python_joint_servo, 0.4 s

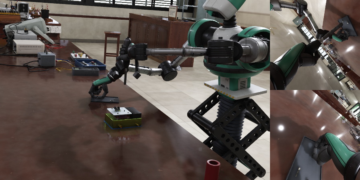R joints 32 31 -20 90 9 -69 46, 618 -307 -3, 10 1 -100, 90 -42 8, 0, tips 18 39 105, 19 56 107, 7 44 71, -10 41 63, -22 40 57. L joints 101 27 -100 81 -2 33 -4, 595 -126 275, 64 -76 -10, 76 63 14, 0, tips 35 -64 103, 20 -39 66, 5 -38 66, -9 -34 62, -22 -32 59. Torso joints 211. Base. Camera 1106 1400 540, -37 -89 -26, -93 36 8
right.servo_j([0.565, 0.540, -0.358, 1.567, 0.166, -1.198, 0.800])
right.gripper.move(0.000)
right.move_thumb(0.018, 0.039, 0.105)
right.move_index(0.019, 0.056, 0.107)
right.move_middle(0.007, 0.044, 0.071)
right.move_ring(-0.010, 0.041, 0.063)
right.move_little(-0.022, 0.040, 0.057)
left.servo_j([1.771, 0.473, -1.737, 1.412, -0.031, 0.579, -0.062])
left.gripper.move(0.000)
left.move_thumb(0.035, -0.064, 0.103)
left.move_index(0.020, -0.039, 0.066)
left.move_middle(0.005, -0.038, 0.066)
left.move_ring(-0.009, -0.034, 0.062)
left.move_little(-0.022, -0.032, 0.059)
torso.move(0.211)
base.move(0.000, 0.000, 0.000)

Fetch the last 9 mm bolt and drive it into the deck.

right.servo_j([0.585, 0.536, -0.352, 1.549, 0.211, -1.238, 0.774])
right.gripper.move(0.001)
right.move_thumb(0.017, 0.034, 0.108)
right.move_index(0.018, 0.057, 0.108)
right.move_middle(0.007, 0.044, 0.073)
right.move_ring(-0.010, 0.040, 0.066)
right.move_little(-0.021, 0.039, 0.060)
left.servo_j([1.778, 0.471, -1.742, 1.411, -0.032, 0.580, -0.053])
left.move_thumb(0.034, -0.065, 0.102)
left.move_index(0.021, -0.045, 0.058)
left.move_middle(0.005, -0.045, 0.059)
left.move_ring(-0.010, -0.042, 0.055)
left.move_little(-0.021, -0.040, 0.049)
